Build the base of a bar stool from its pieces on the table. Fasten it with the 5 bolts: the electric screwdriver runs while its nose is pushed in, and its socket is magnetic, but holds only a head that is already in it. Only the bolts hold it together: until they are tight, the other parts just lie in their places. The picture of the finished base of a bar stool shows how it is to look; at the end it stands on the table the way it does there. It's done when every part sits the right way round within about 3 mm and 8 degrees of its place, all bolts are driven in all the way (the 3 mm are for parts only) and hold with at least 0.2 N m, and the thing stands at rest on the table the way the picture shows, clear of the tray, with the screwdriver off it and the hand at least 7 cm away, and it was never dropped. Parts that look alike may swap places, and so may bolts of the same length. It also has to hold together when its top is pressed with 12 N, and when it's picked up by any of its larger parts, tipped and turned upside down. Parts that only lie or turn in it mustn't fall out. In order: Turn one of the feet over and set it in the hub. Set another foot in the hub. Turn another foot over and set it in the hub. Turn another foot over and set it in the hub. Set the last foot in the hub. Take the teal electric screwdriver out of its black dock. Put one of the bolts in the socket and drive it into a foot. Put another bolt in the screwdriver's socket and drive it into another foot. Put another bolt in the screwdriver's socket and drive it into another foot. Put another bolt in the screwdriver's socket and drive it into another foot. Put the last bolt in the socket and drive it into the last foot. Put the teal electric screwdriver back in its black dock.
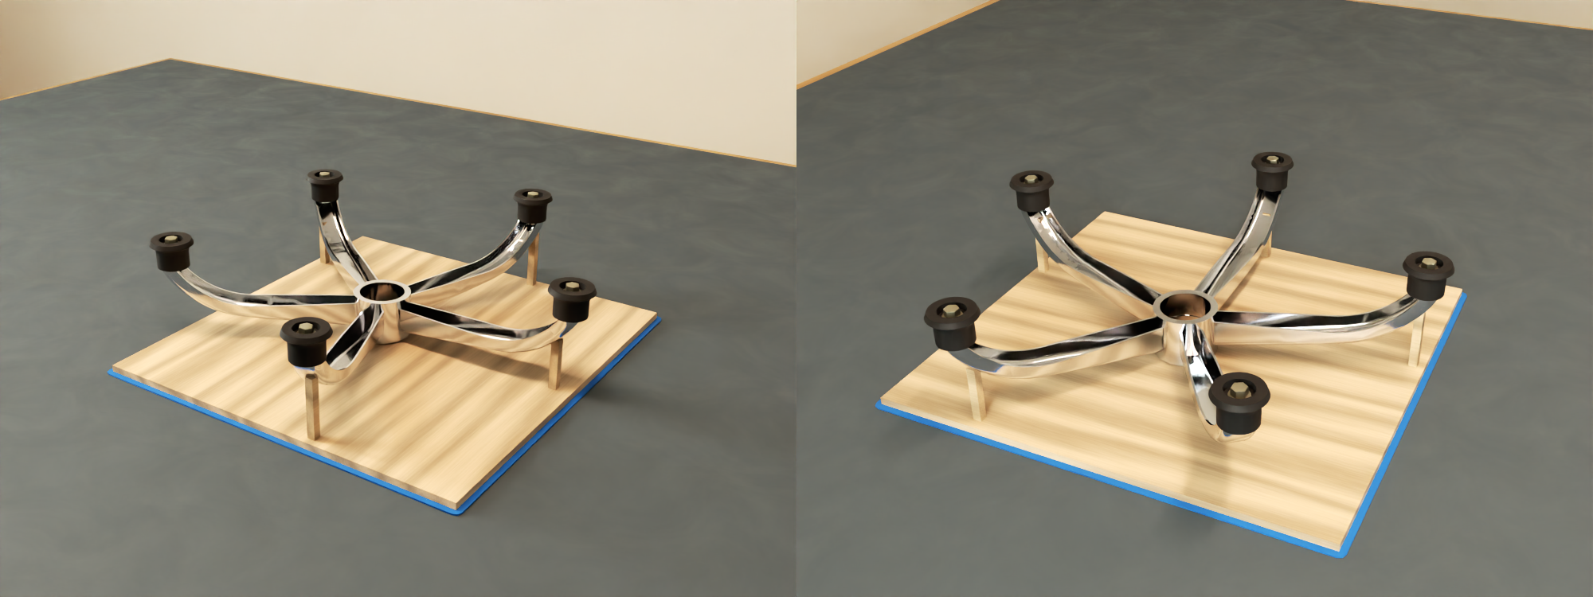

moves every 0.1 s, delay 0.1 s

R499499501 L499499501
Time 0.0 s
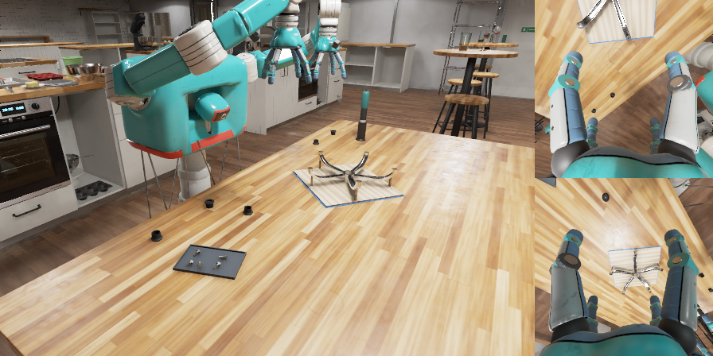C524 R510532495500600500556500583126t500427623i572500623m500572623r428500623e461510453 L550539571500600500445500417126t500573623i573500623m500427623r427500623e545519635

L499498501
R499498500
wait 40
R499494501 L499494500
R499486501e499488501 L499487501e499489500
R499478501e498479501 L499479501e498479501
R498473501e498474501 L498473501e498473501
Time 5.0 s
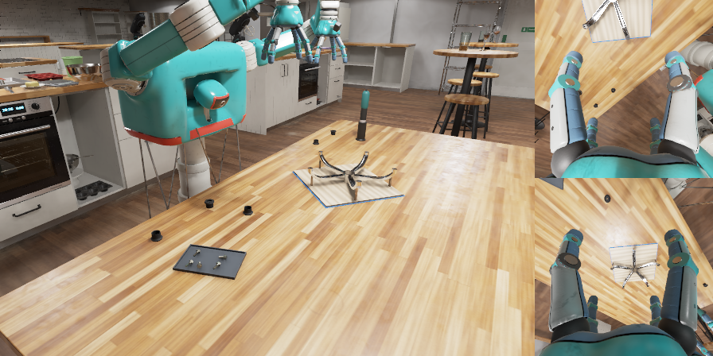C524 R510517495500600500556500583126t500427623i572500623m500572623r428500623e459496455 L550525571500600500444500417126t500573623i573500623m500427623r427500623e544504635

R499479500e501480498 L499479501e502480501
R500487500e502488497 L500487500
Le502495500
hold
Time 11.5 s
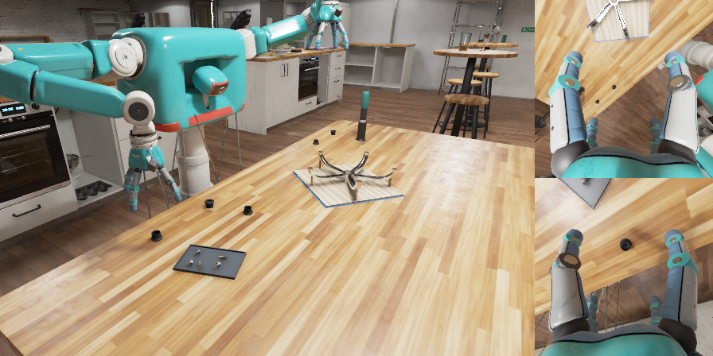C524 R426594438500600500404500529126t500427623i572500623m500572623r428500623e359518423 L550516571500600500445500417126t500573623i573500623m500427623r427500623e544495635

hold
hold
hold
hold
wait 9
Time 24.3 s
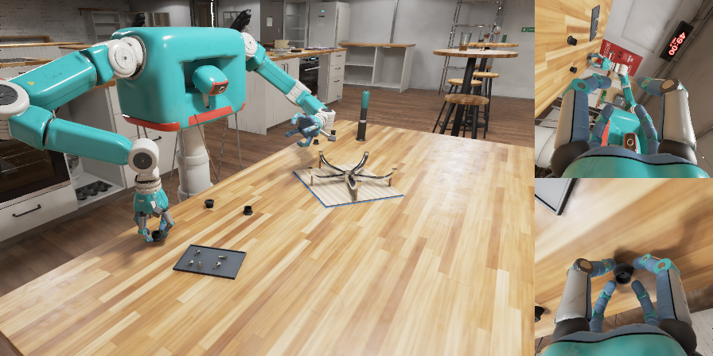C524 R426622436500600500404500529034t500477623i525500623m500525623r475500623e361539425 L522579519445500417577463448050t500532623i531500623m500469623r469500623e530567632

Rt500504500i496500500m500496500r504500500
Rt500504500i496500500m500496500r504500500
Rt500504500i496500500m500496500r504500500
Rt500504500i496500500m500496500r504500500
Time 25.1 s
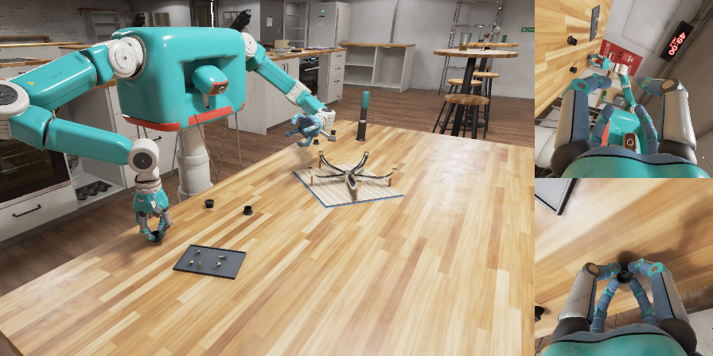C524 R426622436500600500404500529020t500485624i517500623m500518624r483500624e361539425 L522579519445500417577463449050t500532623i531500623m500469623r469500623e530567632

R506486504500499498500t500507497i494500497m500492497r509500496
R512478509502498496500t500511495i488500493m500485494r515500493
R520472515505496492500t500512494i484500491m500482491r518500491
R528470520508493486500
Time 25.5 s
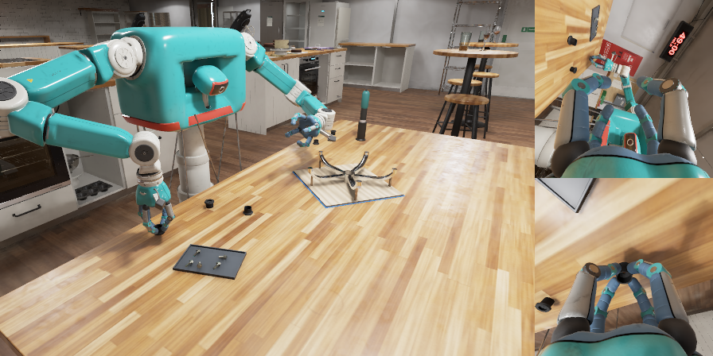C524 R429616438503600501404502527018t500486623i515500623m500518623r483500623e361537424 L522579519445500417577463448050t500532623i531500623m500469623r469500623e530567632

R534471523511491481500
R536473525513490479500
R536476526514489478500
R537480526514489478500
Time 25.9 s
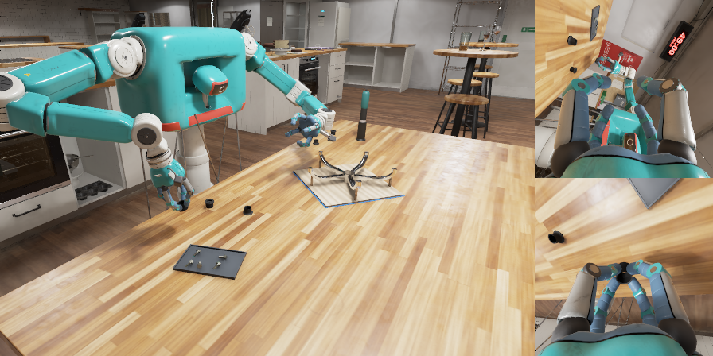C524 R443604448526595518404523517017t500486623i514500622m500517623r484500623e361535424 L522579519445500417577463449050t500532623i531500623m500469623r469500623e530567632

R539482526514489478500
R541482527513490477500i486500493
R542481529513490477500
R543481530514489477500
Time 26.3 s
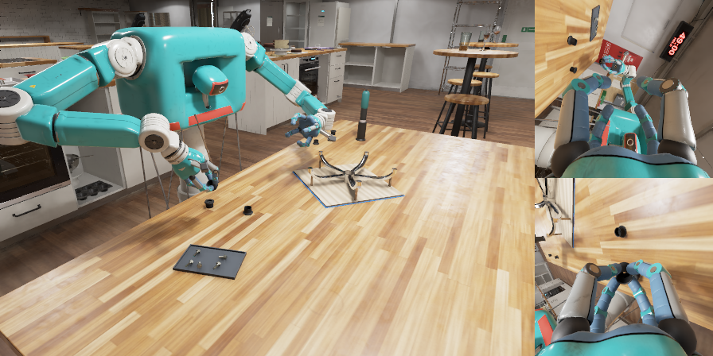C524 R461596461550575543415552509017t500486623i514500622m500517623r484500623e364544425 L522579519445500417577463449050t500532623i531500623m500469623r469500623e530567632

R543482530514489478500
R541484530513489478500m501482491
R539485531513490478500m501482491
R536485531513490478500m501482491
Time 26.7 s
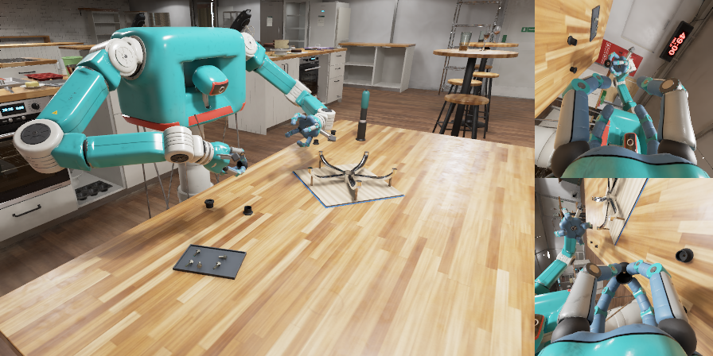C524 R481588475561544566435575510017t500486623i514500622m500517623r484500623e376563430 L522579519445500417577463449050t500532623i531500623m500469623r469500623e530567632

R536486530511490479500m501482491 L499498500
R538488530510491482500 L498498498
R536489530509493485500i486501493r517501491 L496498495
R530491527506496489500i486501493r517501491 L492497490
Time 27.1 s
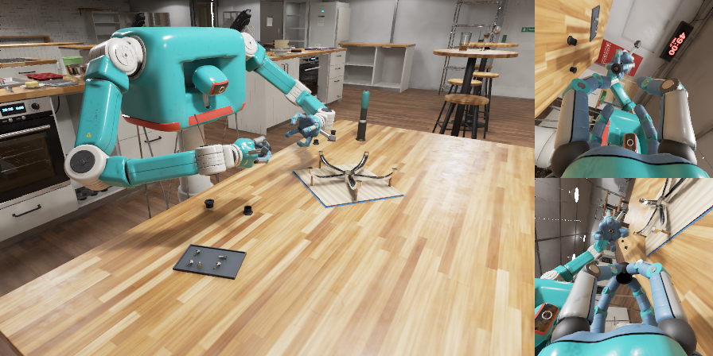C524 R497582489559512580459589518017t500486623i514500622m500517623r484500623e394580443 L521579519445500417577463449050t500532623i531500623m500469623r469500623e530567632

R521493521503498494500i486501493m501482490r517501491 L488497484
R513495514i486501493m501482490r517501491 L484499476
R507497508i487501493m501482490r517501491 L482499472
R503498503500500500500i487501494m501482491 L482499474
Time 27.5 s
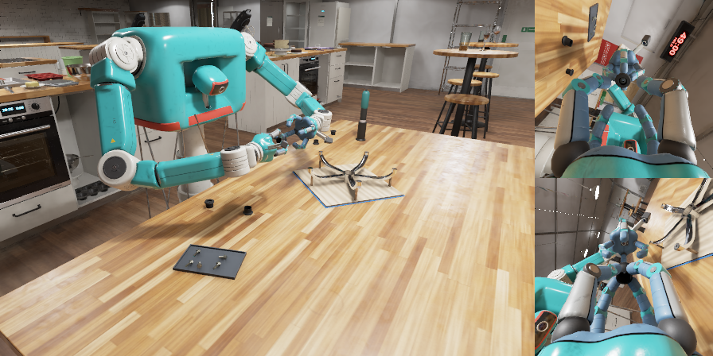C524 R508579498556500583467592522017t500486623i514500622m500517623r484500623e406584450 L517579512444500417577463448050t500532623i531500623m500469623r469500623e531569626

Ri487501494m501482491 L485499479
R499498500i487501494m501482491 L490499486
Ri486501493m501482490r517501491 L494498493
Ri486501493m501482490r517501491 L497498497
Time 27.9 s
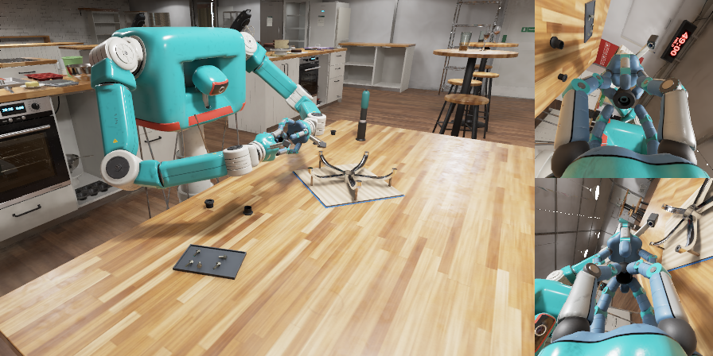C524 R509579499556500583467592522017t500486623i515500622m500517623r484500623e407584451 L511579502444500417577463448050t500532623i531500623m500469623r469500623e531571618

Ri486501493m501482490r517501491
Ri486501493m502482490r517501491
Ri487501493m502482490r517501491
Ri487501493m502482490r517501491
Ri487501493m502482490r517501491
Ri487501493m502482490r517501491
Ri487501493m502482490r517501491
Ri487501494m502482491r517501492
Ri487501494m502482490r517501491
Ri487501494m502482490r517501491
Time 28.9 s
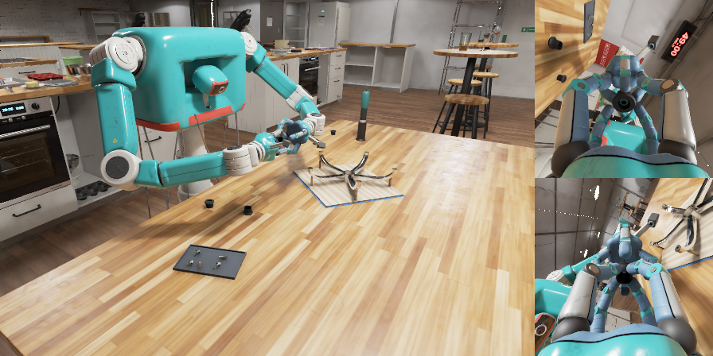C524 R508579499556500583467592522017t500486623i515500622m500517623r484500623e407584450 L510579501445500417577463448050t500532623i531500623m500469623r469500623e531571617

Ri487501493m502482490r516501491
Ri487501493m502482490r516501491
Ri487501493m502482490r516501491
Ri487501493m502482490r516501491
Ri487501494m502482490r516501492
Ri487501494m503482490r516501492
Ri487501494m503482490r516501492
Ri486501493m503482490r516501492
Rt501511494i486501493m503482490r516501492
Rt501511494i486501493m503482490r516501492
Rt501511494i486501493m503482490r516501492
Rt501511494i486501493m503482490r516501492
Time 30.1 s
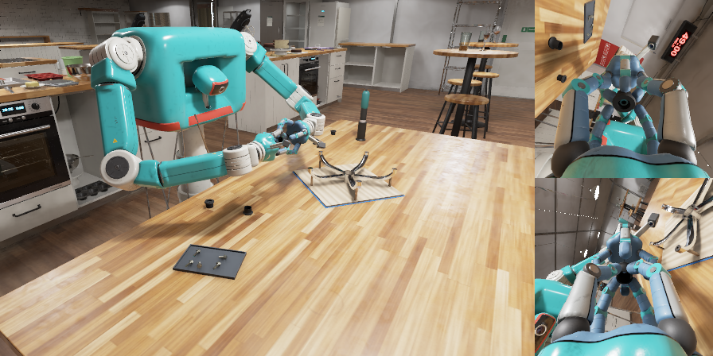C524 R508579499556500583467592522017t500486623i515500623m500517623r484500623e407584450 L510579501445500417577463448050t500532623i531500623m500469623r469500623e531571617

Rt501511494i486501493m503482490r516501492
Rt501511494i486501493m503482490r516501492
Rt501511494i486501493m503482490r516501492
Rt501511494i486501493m503482490r516501492
Rt501511494i486501493m503481490r515501492
Rt501511494i486501493m503481490r515501492 L501498502
Rt501511494i486501493m503481489r515501492 L503499503
Rt501511494i486501493m503481489r515501492 L503499503
Rt501511494i486501493m503481489r515501492 L502498502
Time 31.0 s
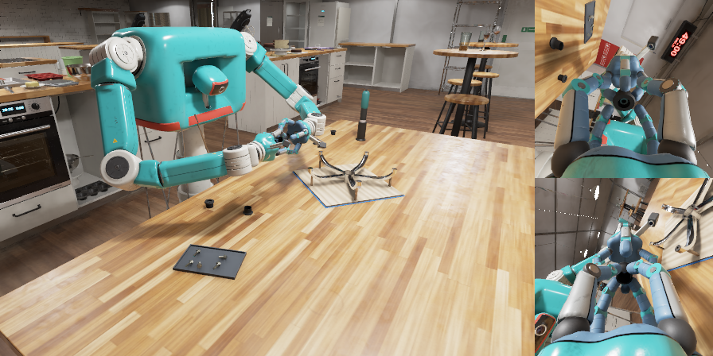C524 R508579499556500583467592522017t500486623i515500623m500517623r484500623e407584450 L511580502445500417577463448050t500532623i531500623m500469623r469500623e531571618

Rt501511494i486501493m503481489r515501492
Rt501511494i486501493m503481489r515501492
Rt501511494i486501493m503481489r515501492 Lt500495500i496500500m500504500r504500500
Rt501511494i486501493m503481489r515501492
Rt501511494i486501493m503481489r515501492 Lt500495500i496500500m500504500r505500500
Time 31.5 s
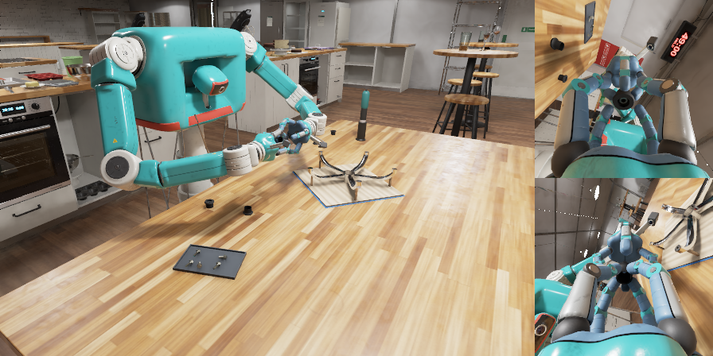C524 R508579499556500583467592522017t500486623i515500623m500517622r484500623e407584450 L511579502445500417577463449049t500531623i531500623m500469623r469500623e531571618

Rt501511494i486501493m503481489r515501492 Lt500495500i496500500m500504500r504500500
Rt501511494i486501493m503481490r515501493 Lt500495500i496500500m500504500r504500500
Rt501511494i486501493m504481490r515501493 Lt500495500i496500500m500504500r504500500
Rt501511494i486501493m504481490r515501493 Lt500495500i496500500m500504500r504500500
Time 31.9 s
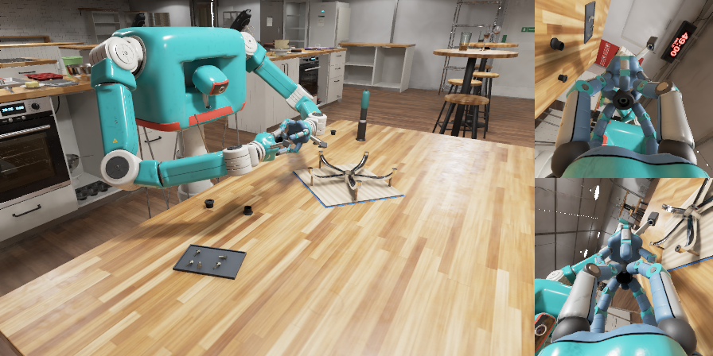C524 R508579499556500583467592522017t500486623i515500623m500517623r484500623e407584450 L511579502445500417577463448037t500524623i526500623m500474623r474500623e531571618

Rt501511494i486501493m504481489r515501492 Lt500495500i496500500m500504500r504500500
Rt501511494i486501493m504481489r515501492 Lt500495500i496500500m500504500r505500500
Rt501511494i486501493m504481489r515502492 Lt500495500i495500500m500505500r505500500
Rt501511494i486502493m504481489r515502492 Lt500495500i495500500m500502500r505500500
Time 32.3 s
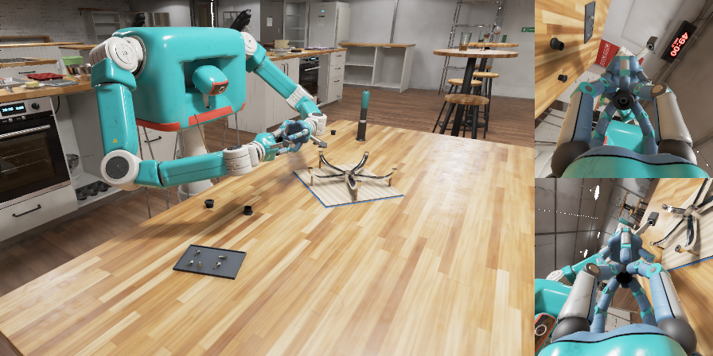C524 R508579499556500583467592522017t500486623i515500622m500517623r484500623e407584450 L511579502445500417577463448027t500518623i522500623m500478623r478500623e531571618

Rt501511494i486502493m504481489r515502492 Lt500498500i495500500m500499500r499500500
Rt501511494i486502493m504481489r515502492 Lt500500499i495500500
Rt501511494i486502493m504481489r515502492 Li495500500r499500499
Rt501511494i486502493m504481489r515502492 Lt500497499i498500499m500504499r504500499
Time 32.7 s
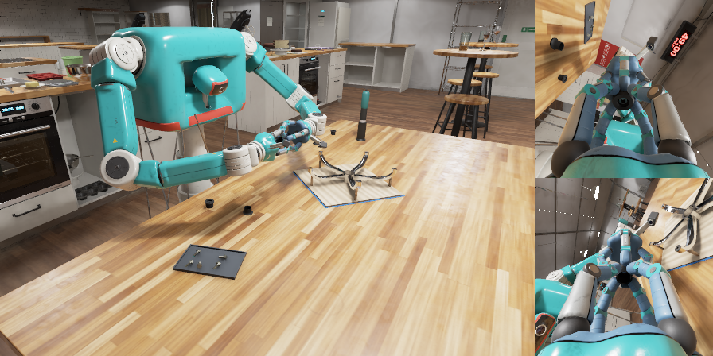C524 R508579499556500583467592522017t500486623i515500622m500517622r484500623e407584450 L511579502445500417577463449026t500516623i517500624m500477624r479500623e531571618

Rt501511494i486502493m504481489r515502492 Lt500492497i492500496m500510496r511500496
Rt501511494i486502493m504481489r515502492 Lt500488495i487500492m500516493r516500493
Rt501511495i487502494m504481490r515502493 Lt500488494i484500491m500517492r517500492
Rt501511495i489502495m504481490r515502493 Li486500492
Rt501511495i489502495m504481490r515502493 Li487500493
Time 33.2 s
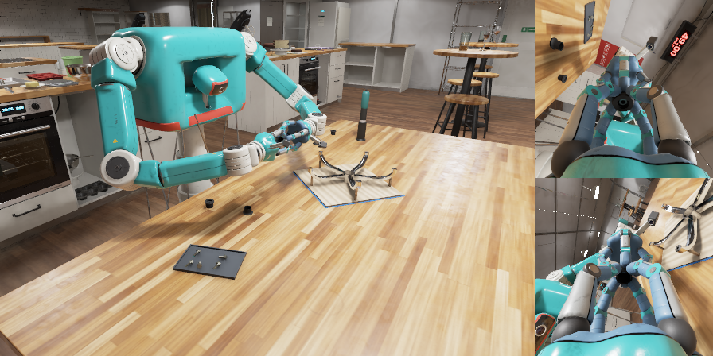C524 R509579499556500583467592522017t500486623i514500622m500517623r484500623e407584451 L511579502444500417577463449019t500513622i514500622m500481622r483500622e531571618

Rt501511494i489502495m504481489r515502493 Lr514500493
Rt501511494i489502495m504481489r515502493
Rt501511494i489502495m504481489r515502493
Rt501511494i489502494m504481489r515502492
Rt501511494i489502494m504481489r515502492 Lm501515493
Rt501511494i489502495m504481489r515502493 Li488500494m501515493
Rt501511494i489502495m504481489r515502493 Lm501515493
Rt501511494i489502495m504481489r515502493 Lm501515493
Rt501511494i489502495m504481489r515502493 Lm501515493
Rt501511494i489502495m504481489r515502493 Lm501515493
Rt501511494i489502495m504481489r515502493 Lm501515493
Rt501511494i489502495m504481489r515502493 Lm501515493
Rt501511494i489502495m504481489r515502493 Lm501515493
Rt501511494i489502495m504481489r515502493 Lm501515493
Rt501511494i489502495m504481489r515502493 Lt500489494m502515493
Rt501511494i489502495m504481489r515502493 Lm502515493
Rt501511494i489502495m504481489r515502493 Lm502515493
Rt501511494i489502495m504481489r515502493 Lm502515493
Rt501511494i489502495m504481489r515502493 Lm502515493
Rt501511494i489502495m504481489r515502493 Li489500495m502515493
Rt501511494i489502495m504481489r515502493 Lm502515493
Rt501511494i489502495m504481489r515502493 Lm502515493
Rt501511494i489502495m504481489r515502493 Lm502515493
Rt501511494i489502495m504481489r515502493 Lm502515493r515500493
Rt501511494i489502495m504481489r515502493 Lm502515493
Rt501511494i489502495m504481489r515502493 Lm503515493
Rt501511494i489502495m504481489r515502493 Lm503515493
Rt501511494i489502495m504481489r515502493 Lm503515493
Rt501511494i489502494m504481489r515502492 Lm503515493
Rt501511494i489502494m504481489r515502492 Lm503516493
Rt501508496i492502496m503485493r511502495 Lm503516493
Rt500503499i497501499m501495498r504501499 Lm503516493
Rt500499500i501500500m500501500r499500500 Lt501489494m503516492
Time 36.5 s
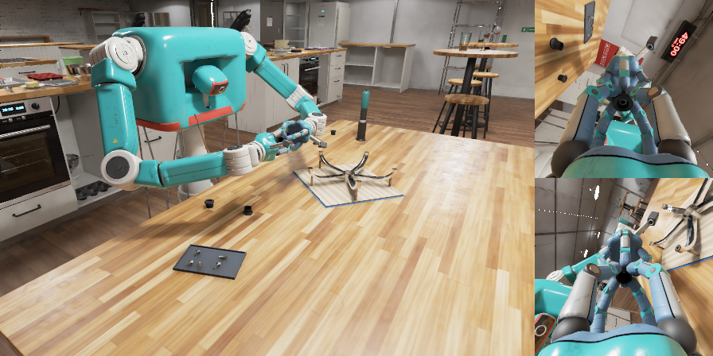C524 R509579499556500583467592522017t500486623i515500623m500517623r483500623e407584451 L511579502444500417577463449019t500513622i514500622m500481622r483500622e531571618

Rt500498500i502500500m500502500r498500500 Lt501489494m503516492
Rt500497500i503500500m500503500r497500500 Lt501489494m503516492
Rt500496500i504500500m500504500r496500500 Lt501490495m503516492
Rt500487500i513500500m500511500r489500500 Lt501490495i489499495m503516492r514499493
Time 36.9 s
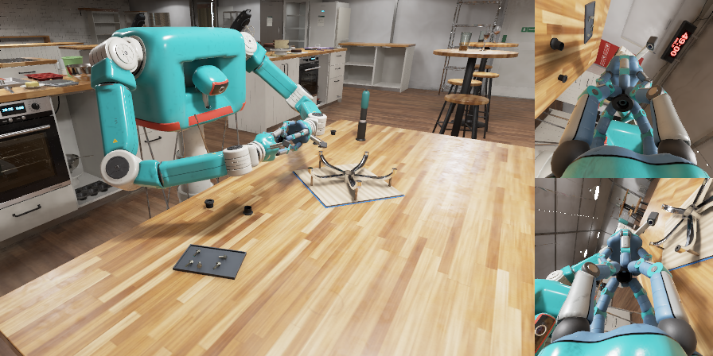C524 R508579499556500583467592522023t500483623i517500623m500520623r481500624e407584450 L511579502445500417577463449018t500512622i513500622m500481622r484500622e531571618

Rt500486500i517500500m500512500r488500500 Lt501491495i489499495m503516492r514499493
Ri512500500m500509500 Lt501491495i489499495m503516492r514499493
Lt501491495i489499495m503516492r514499493
Lt501491495i489499495m503516492r514499493
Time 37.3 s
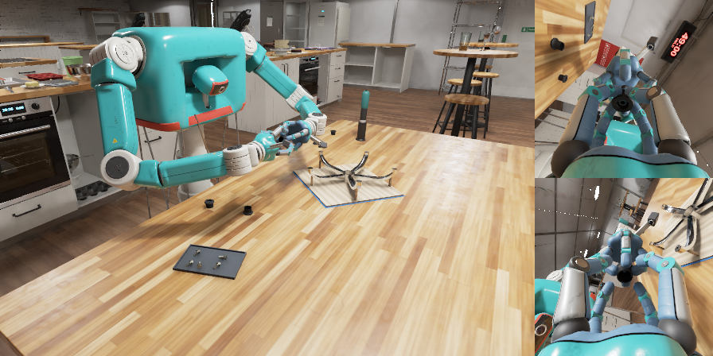C524 R508579499556500583467592522048t500469623i531500623m500531623r470500624e407584450 L511580502445500417577463449017t500511622i513500622m500481622r484500622e531571618

Lt501491495i489499495m503516492r514499493
Lt501491495i489499495m503517492r514499493
R497498497 Lt501491495i489499495m504517492r514499493
R495499493 L500498501t501491495i489499494m504516491r513499493
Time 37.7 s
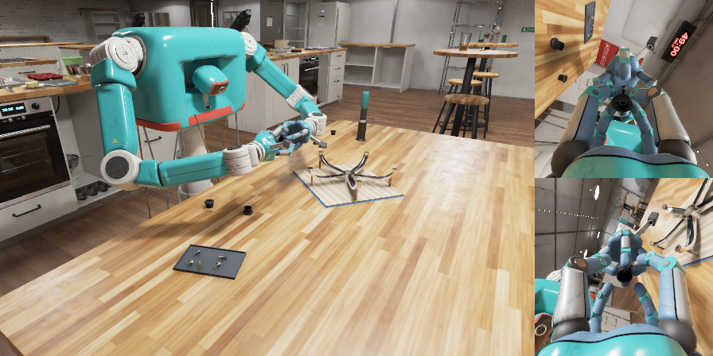C524 R508579499556500583467592522050t500469623i532500623m500532623r468500624e407584450 L511579502445500417577463448017t500511622i513500622m500481622r484500622e531571618

R490500485501500501500 L502498504t501491495i489499494m504516492r513499493
R486500478502500502500 L506499509t501491495i489499494m504516492r513499493
R483499475504500506500 L511500516t501492495i490499495m504516492r513499493
R482499476508500512500 L516500524501500499500t501492495i490498495m504516492r513499493
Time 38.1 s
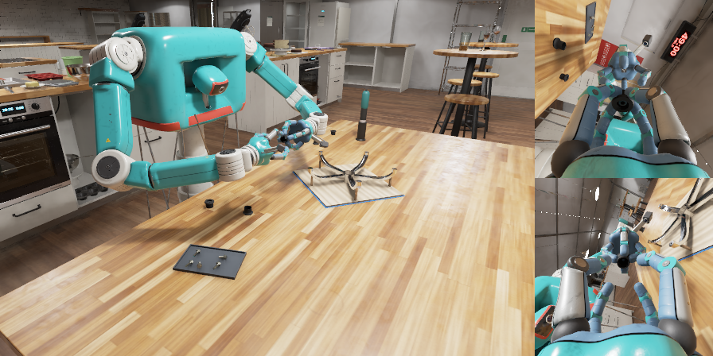C524 R504580491556500583465591524050t500469623i532500623m500532623r468500624e402583448 L513580505444500417577463448017t500511621i513500622m500481622r484500622e531570619

R486498482512499517500 L521501532503500498500t501492496i490498495m504516492r513498494
R490498488514499521500 L526501538505500497500t501492496i489498495m504516492r513498494
R494499493515500523500 L529502540508499496500t501492496i489498495m504516492r513498494
R496499496516500523500 L530502540510499494500t501492496i489498495m504517492r513498494
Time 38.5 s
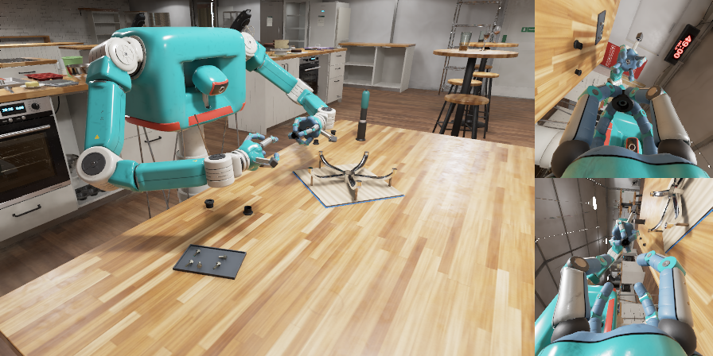C524 R498580483555500583442571539050t500469623i532500623m500532623r468500624e397580443 L524581520445507417576463447017t500511621i513500622m500481622r483500622e532566630

R497498498515500521500 L529501540512499493500t501492496i489498495m504517492r513498494
R498499499512500518500 L529501539514499492500t501492496i489498495m504517492r513498494
R499498500508500512500 L529502539516499491500t501492495i489498494m504517491r513498493
R499498500504500507500 L529502539516499492500t501492495i489498494m504517491r513498493
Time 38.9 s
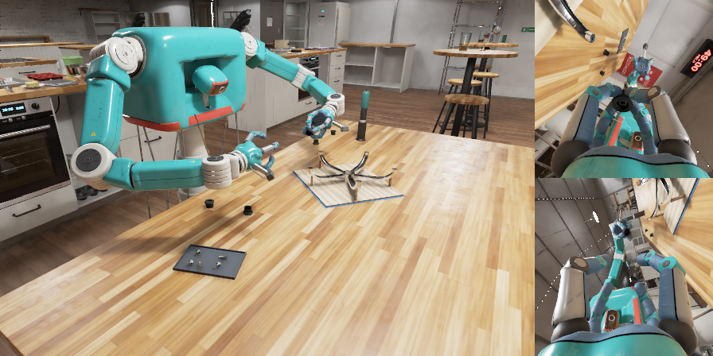C524 R497580482556500583425542550050t500469623i532500623m500532623r468500624e395577440 L537583537449530419573466441017t500511622i513500622m500481622r483500622e535552643

L530502538515499492500t501492495i489498494m504517491r513498493
L530503537516499491500t501492496i489498495m504516492r513498494
R500498500500500500500 L530502537517499490500t501492496i489498495m504516492r513498494
L529501538517498490500t501492496i489498495m504516492r513498494
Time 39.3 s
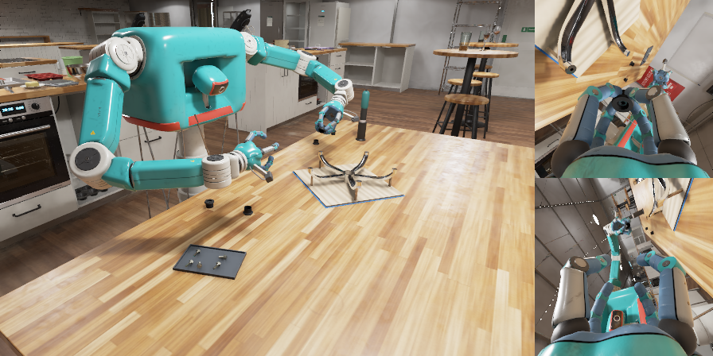C524 R497580482556501583423538551050t500469623i532500623m500532623r468500624e395576439 L551586554456555429570472435017t500511621i513500622m500481622r484500622e537537650

L529501538517498490500t501492496i489498495m504517492r513498494
R499499501 L529501539518499490500t501492496i489498494m504517492r513498494
L530501540518499490500t501492496i489498494m504517492r513497494
L531502541519498490500t501492496i489498494m504517491r513497494
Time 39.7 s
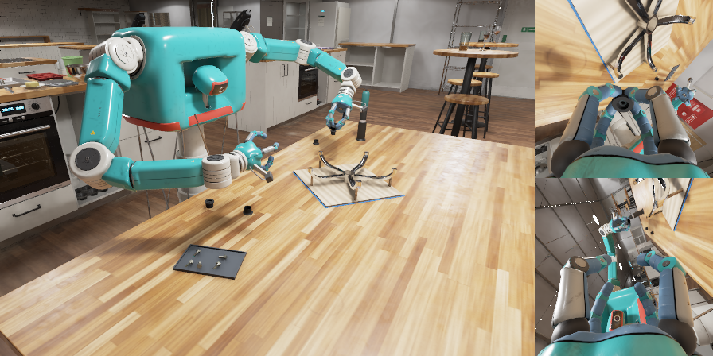C524 R497580482556500583423537551050t500469623i532500623m500532623r468500624e395576439 L564587572467577446568479430017t500511622i513500622m500481622r483500622e537526654

L529502541520498489500t501493496i489498494m504517491r513497494
L527502538520498489500t501493496i489498495m504517492r513497494
L528503537521498488500t501493496i489498495m504516492r513497494
L528503536521499488500t501493496i489497495m504516492r513497494
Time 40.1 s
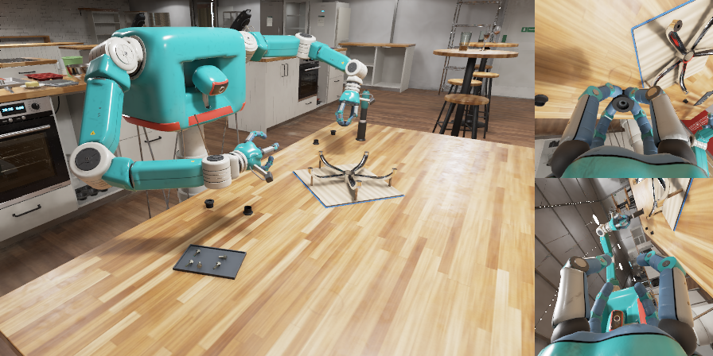C524 R497580482556500583423538551050t500469623i532500623m500532623r468500624e395576439 L577590590483594471568490427017t500511622i512500622m500481622r483500622e537520655

L525502532519499489500t501493496i489497494m504516492r513497494
L520502526516499491500t501493496i489497494m504517492r513497494
L513501518511499494500t501493496i489497494m504517491r513497494
L507500511506499496500t501493496i489497494m504517491r513497494
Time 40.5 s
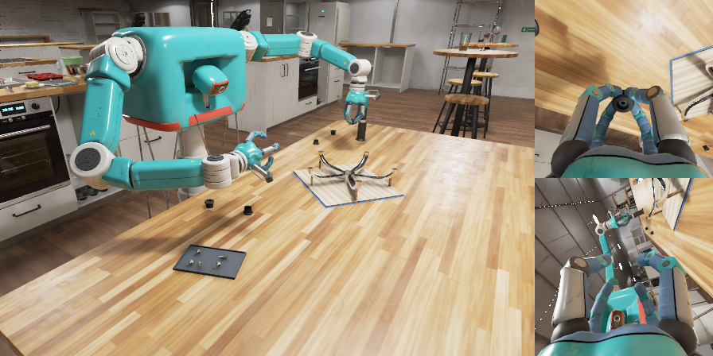C524 R497580482556500583423538551050t500469623i532500623m500532623r468500624e395576439 L588592604498600497568499427016t500511621i512500622m500481622r483500622e538518653

L503499505t501493496i489497494m504516491r513497494
L500498502t501493496i489497494m504516492r513497494
Lt501493496i489497494m504516492r513497494
Lt501493496i489497494m504516492r513496494
Lt501493496i489497494m504516492r513496494
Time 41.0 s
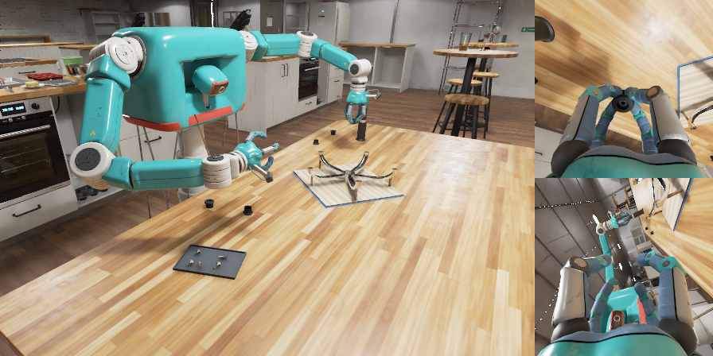C524 R497580482556500583423538551050t500469623i532500623m500532623r468500624e395576439 L589592606500600500569500428016t500511621i512500622m500481622r483500622e538518653

Lt501493496i489497494m504516492r513496494 B499500500
Lt501493496i489497494m504516492r513496494 B490500500
Lt501493496i489497494m504516492r513496494 B476500500
Lt501493496i489497494m504516492r513496494 B464500500
Lt501493496i489497494m504516492r513496494 B458500499
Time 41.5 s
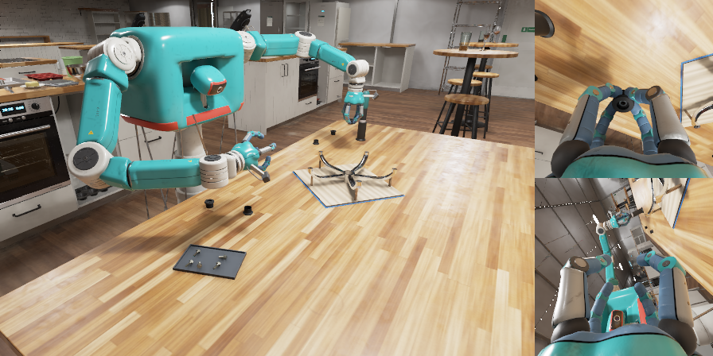C524 R494580485556500583423537551050t500469623i532500623m500532623r468500624e391576442 L586592608500600500569501428016t500511621i512500622m500481622r483500622e534517656

R499498500 L499499500t501493496i489497494m504516492r513496494 B461500499
L501500498t501493496i489497494m505517492r513496494 B473500499
L502500498t501493496i489497494m505517492r513496494 B487500498
R500500497 L503499496501501501500t501493496i489497494m505516492r513496494 B496500493
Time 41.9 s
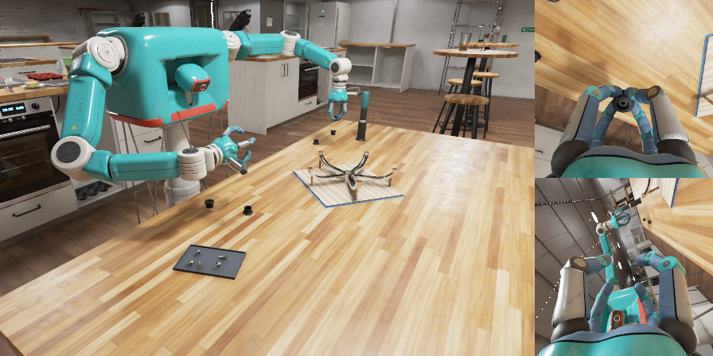C524 R479579494556500583423538551050t500469623i532500623m500532623r468500624e378576451 L572591617500600500569500428016t500511621i512500622m500481622r483500622e521518664

R496499495500501500500 L504499490501502500500t501494496i489497494m505517491r513496494 B499500483
R490498494500503500500 L504498483500503500500t501494496i489497494m505517491r513496494 B499500471
R486498492500505500500 L503497476500504500500t501494497i489497494m505517491r513495494e510504482 B500499461
R486499489500505500500 L504498472500504500500t501493497i489497495m505517492r513495494 B500498452
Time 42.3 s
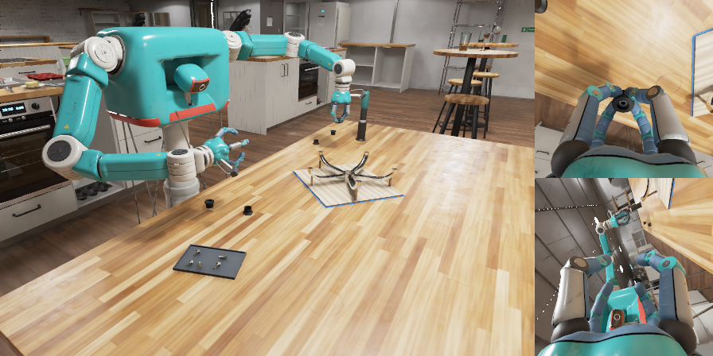C524 R474580490561501579427538556050t500469623i532500623m500532623r468500624e369576453 L575592606500600501563501423016t500511621i512500622m500481622r483500622e527519657

R487499488501504500500 L503499471500504500500t501493497i489497495m505517492r513495494 B500497443
R485498492500504500500 L501499475500504500500t501493496i489497494m505517491r513495494 B500496434
R485498493500504499500 L498498477500504500500t501493496i488497494m505516492r512495494 B500494431
R488499493500503499500 L496498480500503500500t501493496i488497494m505516492r512495494 B500492427
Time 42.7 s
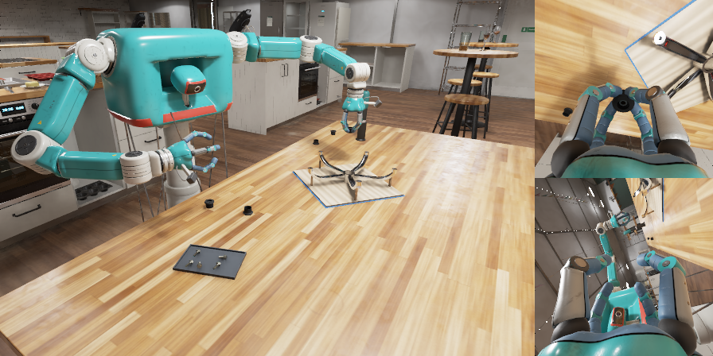C524 R454580478578501563442537572050t500469623i532500623m500532623r468500624e343576464 L579592568500600501544501410016t500511622i512500622m500482622r483500622e543522627

R489499495500502500500 L495499484500503499500t501493497i489497494m505516492r513495494 B500490423
R490499497 L495499488t501493497i489497494m505516492r513495494 B500487423
R492498498 L494498494t501493496i489497494m505517491r513495494 B501484424
R495498497 L495498497t501493496i489497494m505517491r513495494 B501482426
